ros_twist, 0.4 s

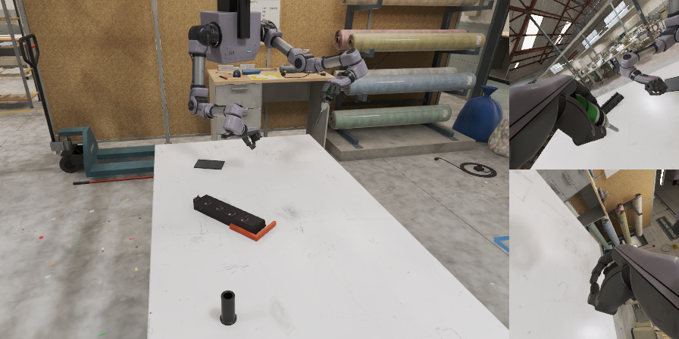R 412 -173 129, 29 38 -88, -52 83 19, 0, tips 15 40 108, 21 51 110, 5 45 63, -12 43 56, -28 41 50. L 647 46 384, -6 -44 -90, 8 89 -44, 29, tips 15 -20 124, 22 -64 125, 5 -63 124, -12 -43 56, -28 -40 51. Base. Camera 1635 -1267 831, -67 59 -45, 66 75 2

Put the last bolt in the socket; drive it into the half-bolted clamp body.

right_twist: {linear: {x: 0.161, y: 0.109, z: 0.068}, angular: {x: 0.25, y: -0.29, z: 0.04}}
right_gripper: {position: 0.000}
right_thumb: {thumb_x: 0.000, thumb_y: 0.000, thumb_z: 0.000}
right_index: {index_x: 0.000, index_y: 0.000, index_z: 0.000}
right_middle: {middle_x: 0.000, middle_y: 0.000, middle_z: 0.000}
right_ring: {ring_x: 0.000, ring_y: 0.000, ring_z: 0.000}
right_little: {little_x: 0.000, little_y: 0.000, little_z: 0.000}
left_twist: {linear: {x: 0.000, y: 0.000, z: 0.000}, angular: {x: 0.00, y: 0.00, z: 0.00}}
left_gripper: {position: 0.014}
left_thumb: {thumb_x: 0.000, thumb_y: 0.000, thumb_z: 0.000}
left_index: {index_x: 0.000, index_y: 0.000, index_z: 0.000}
left_middle: {middle_x: 0.000, middle_y: 0.000, middle_z: 0.000}
left_ring: {ring_x: 0.000, ring_y: 0.000, ring_z: 0.000}
left_little: {little_x: 0.000, little_y: 0.000, little_z: 0.000}
cmd_vel: {linear: {x: 0.000, y: 0.000}, angular: {z: 0.000}}
